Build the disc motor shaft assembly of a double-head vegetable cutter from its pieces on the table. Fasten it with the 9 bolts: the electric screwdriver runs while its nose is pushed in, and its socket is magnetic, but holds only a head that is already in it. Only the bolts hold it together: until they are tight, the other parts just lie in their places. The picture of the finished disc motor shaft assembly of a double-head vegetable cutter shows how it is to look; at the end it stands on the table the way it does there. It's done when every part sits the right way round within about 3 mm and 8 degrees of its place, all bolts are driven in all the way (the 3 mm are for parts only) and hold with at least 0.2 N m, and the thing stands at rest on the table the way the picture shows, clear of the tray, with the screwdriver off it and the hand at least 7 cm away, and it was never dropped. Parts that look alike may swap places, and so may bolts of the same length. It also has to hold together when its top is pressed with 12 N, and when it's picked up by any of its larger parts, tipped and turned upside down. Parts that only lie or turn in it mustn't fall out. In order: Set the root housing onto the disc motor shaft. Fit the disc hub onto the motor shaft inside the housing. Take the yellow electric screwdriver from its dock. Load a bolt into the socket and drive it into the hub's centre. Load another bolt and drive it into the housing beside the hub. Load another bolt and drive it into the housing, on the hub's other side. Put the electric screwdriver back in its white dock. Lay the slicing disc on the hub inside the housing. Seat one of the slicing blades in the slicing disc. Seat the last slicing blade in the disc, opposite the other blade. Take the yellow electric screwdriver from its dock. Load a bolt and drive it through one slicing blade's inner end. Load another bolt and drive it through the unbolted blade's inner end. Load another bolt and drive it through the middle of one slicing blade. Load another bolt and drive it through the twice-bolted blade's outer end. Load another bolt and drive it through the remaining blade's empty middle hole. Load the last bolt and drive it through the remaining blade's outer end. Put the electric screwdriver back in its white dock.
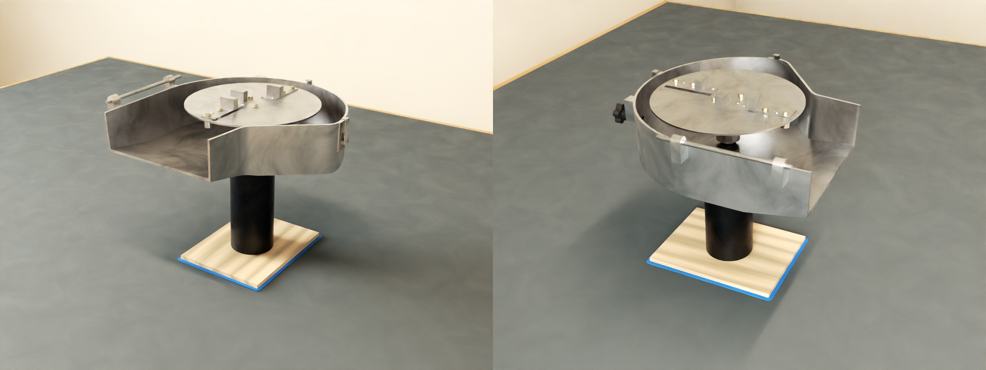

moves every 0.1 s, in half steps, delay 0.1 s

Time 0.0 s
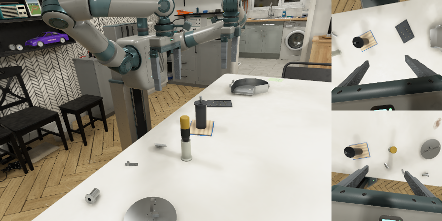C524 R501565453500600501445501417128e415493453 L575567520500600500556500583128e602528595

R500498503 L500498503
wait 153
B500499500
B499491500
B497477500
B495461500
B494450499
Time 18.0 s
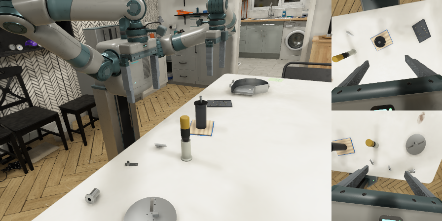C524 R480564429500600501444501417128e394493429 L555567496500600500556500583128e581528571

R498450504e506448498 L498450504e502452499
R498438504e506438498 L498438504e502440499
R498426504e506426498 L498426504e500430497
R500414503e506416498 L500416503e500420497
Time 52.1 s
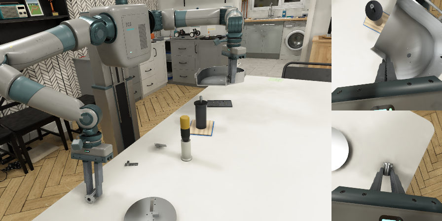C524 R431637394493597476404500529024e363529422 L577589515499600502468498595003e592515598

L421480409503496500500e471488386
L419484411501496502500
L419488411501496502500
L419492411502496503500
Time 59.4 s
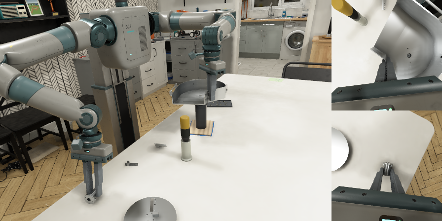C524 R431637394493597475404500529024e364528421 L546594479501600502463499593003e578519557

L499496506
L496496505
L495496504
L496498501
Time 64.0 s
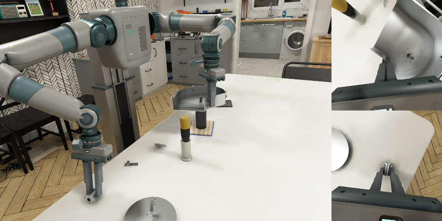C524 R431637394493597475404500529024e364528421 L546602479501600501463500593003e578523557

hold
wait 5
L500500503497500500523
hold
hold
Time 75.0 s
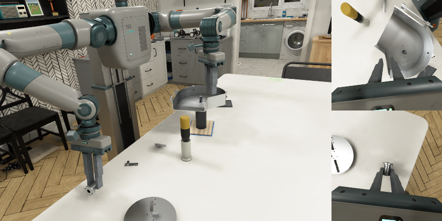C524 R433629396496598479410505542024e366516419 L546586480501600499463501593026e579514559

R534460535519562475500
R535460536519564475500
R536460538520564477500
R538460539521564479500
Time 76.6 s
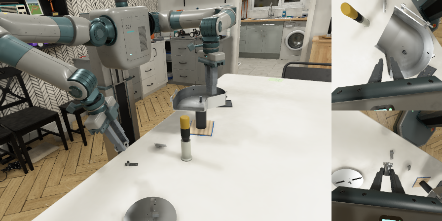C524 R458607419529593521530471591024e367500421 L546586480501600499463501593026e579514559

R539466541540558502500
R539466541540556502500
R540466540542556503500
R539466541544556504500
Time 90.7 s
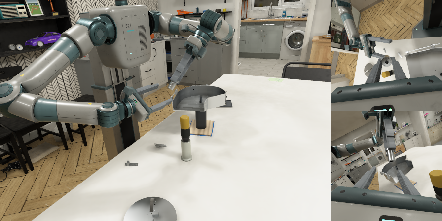C524 R495578468569504572557558442076e366559430 L506566465442578477524544587034e576535557

L520504530543448500500
L520506533543446497500
L520506530542444498500
L519506531540444497500
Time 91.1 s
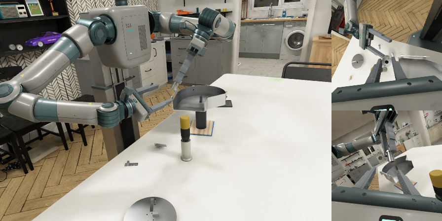C524 R495578468569504572557558442076e366559430 L509568469448583480499522597034e578530558

L520506530540442497500
L521504531539442495500
L521504531538442494500
L521502531535442493500
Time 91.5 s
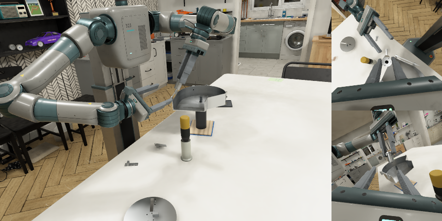C524 R495578468569504572557558442076e366559430 L513569473456588485468500595034e579524559

L521504531535440493500
L521504531534438492500
L521506531532438493500
L520504530531438491500
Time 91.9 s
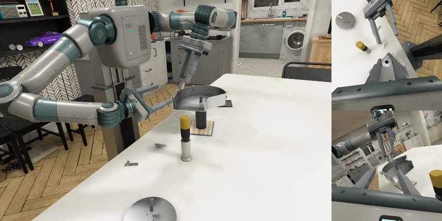C524 R495578468569504572557558442076e366559430 L516570477463592489441486580034e580518560

L521506531530438490500
L521504531529438488500
L521506531526436488500e498458501
L521506531523436487500
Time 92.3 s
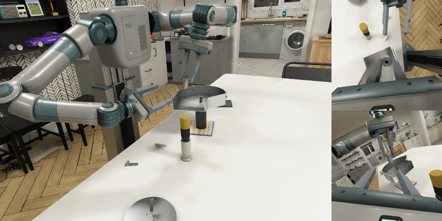C524 R495578468569504572557558442076e366559430 L520572482472596495415477547034e580512561

L521506531523436487500
L521508531522436486500
L520508530522434486500
L520508530521434484500
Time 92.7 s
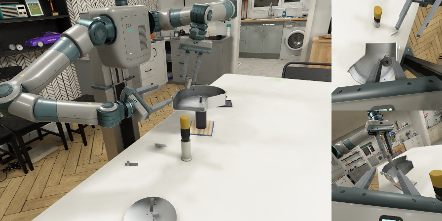C524 R495578468569504572557558442076e366559430 L523573487480598499403480510034e580506562

L520508530518434484500
L520508530517434482500
L519512528514434482500
L519512528514434482500
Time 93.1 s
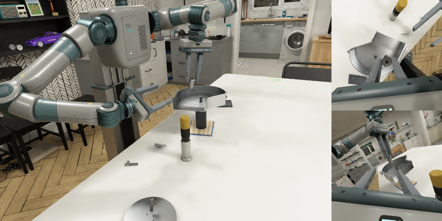C524 R495578468569504572557558442076e366559430 L527575491488599504405490472034e579501561

L518514527513434480500
L518514527511434479500
L517516525509434478500e485472487
L517518525507436480500
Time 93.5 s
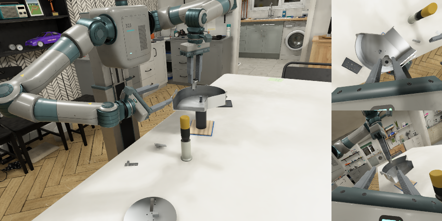C524 R495578468569504572557558442076e366559430 L530578495497600508421503439034e578497560

L515522523505440481500
L513524520505448484500
L507528512503466488500
L503526508
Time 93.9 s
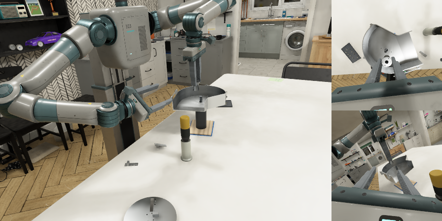C524 R495578468569504572557558442076e366559430 L533581499505599512448513416034e576494559

hold
L498508504
L498500504
hold
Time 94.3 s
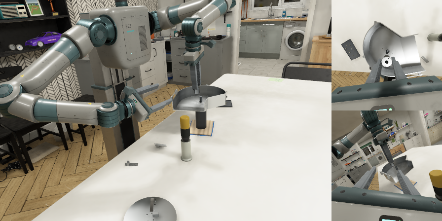C524 R495578468569504572557558442076e366559430 L533585499507599513454515412034e576495557

hold
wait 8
L500498503
L506504498
L517512492499498498500
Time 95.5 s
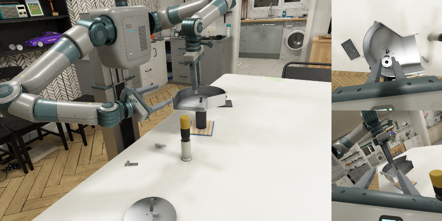C524 R495578468569504572557558442076e366559430 L533585499507599513454515412034e576495557

L521518489
L520518490
L514514492
L506508498
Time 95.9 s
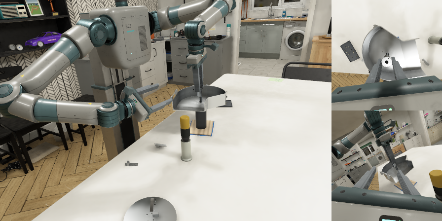C524 R495578468569504572557558442076e366559430 L536588497507599513455515412034e576497557

R498498504 L501504502
L500502503
L501502504
L502504506
hold
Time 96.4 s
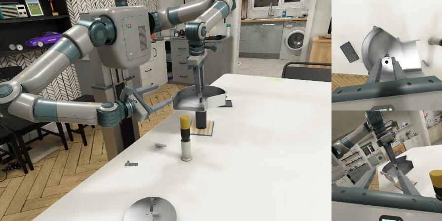C524 R495578468569504572557558442076e366559430 L537589497507599513455515412034e576498557

L502504509
L502506509
L503506510
L504506512
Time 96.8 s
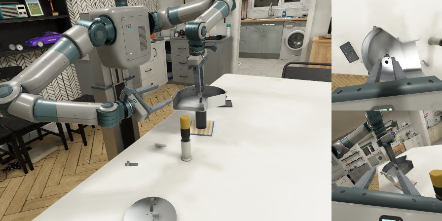C524 R495578468569504572557558442076e366559430 L537589497507599512455514412034e576498557

hold
hold
hold
L500504507
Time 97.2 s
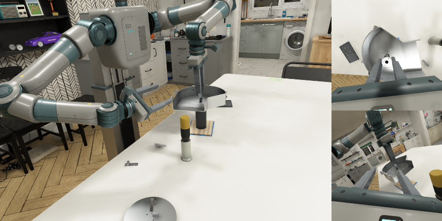C524 R495578468569504572557558442076e366559430 L537589497507599512455514412034e577498558

hold
L499502506
hold
hold
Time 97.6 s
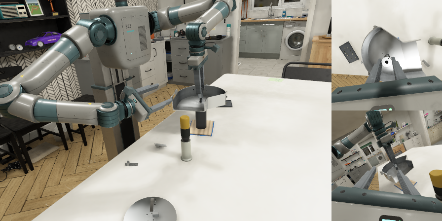C524 R495578468569504572557558442076e366559430 L537590497507599512455514412034e577498558

hold
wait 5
L502502506498500501500
L502502506497500502500
L502502506494500505500
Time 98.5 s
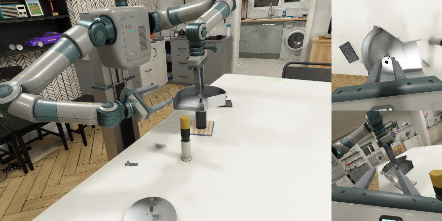C524 R495578468569504572557558442076e366559430 L537590497507599512455513412034e577498558

L502504506492500506500
L502504506490500507500
L502502506489500508500
L502502506490500507500
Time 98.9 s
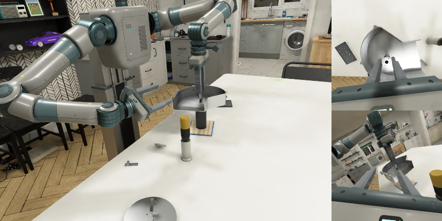C524 R495578468569504572557558442076e366559430 L537591498503600507454507411034e579500562

hold
L499500506497500502500
hold
hold
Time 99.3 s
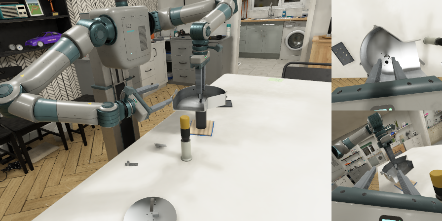C524 R495578468569504572557558442076e366559430 L538591498500600503454503411034e581501566

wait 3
L500498503
L500502503
L501506502
L501510504
L501512504
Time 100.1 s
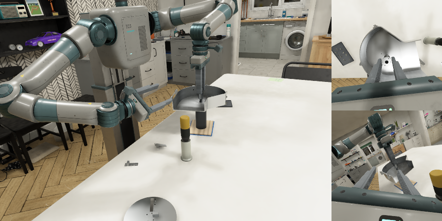C524 R495578468569504572557558442076e366559430 L538592498500600503454502411034e582502566

L499512506
L498512504
L498510504
L498508501
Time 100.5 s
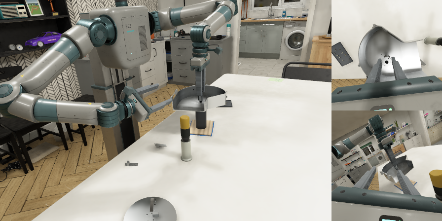C524 R495578468569504572557558442076e366559430 L538594498500600503454502411034e582503566

L498506501
L501504502
L501506502
L500508503
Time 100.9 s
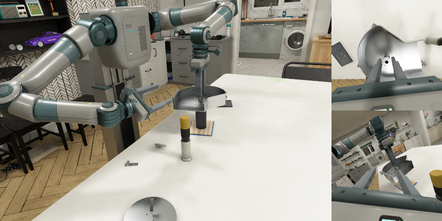C524 R495578468569504572557558442076e366559430 L537595498500600503454503411034e582504565

hold
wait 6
L500504503
L499502506
L501502504
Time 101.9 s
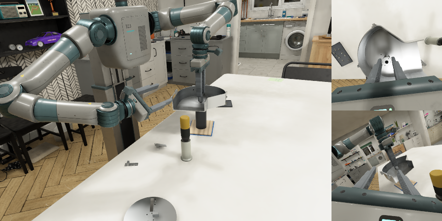C524 R495578468569504572557558442076e366559430 L537595498500600503454503411034e582504565

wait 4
L499502506
hold
hold
hold
L498502504
hold
hold
hold
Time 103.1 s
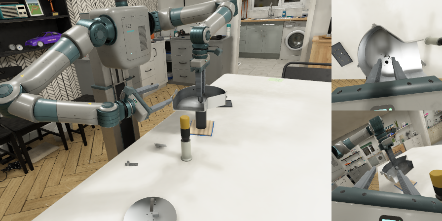C524 R495578468569504572557558442076e366559430 L537595498500600503454502411034e582504565

L499502506
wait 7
L501502504
hold
L502502506
hold
L499504506
hold
L499508506
hold
L501508504
hold
hold
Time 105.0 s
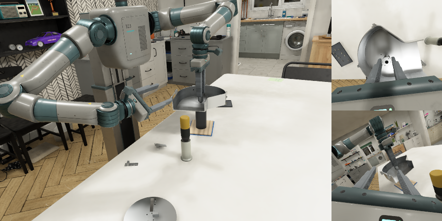C524 R495578468569504572557558442076e366559430 L537595498500600503454502411034e582504565

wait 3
L501506504
L500502503
L500500503500500500514
hold
L500498503
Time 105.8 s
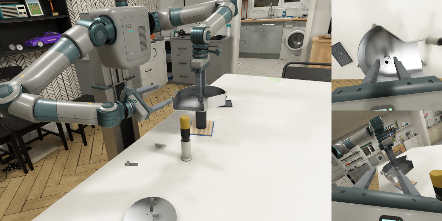C524 R495578468569504572557558442076e366559430 L538595498500600503454502411048e582504565

hold
L500490503
L500480503
L498462501e494472499
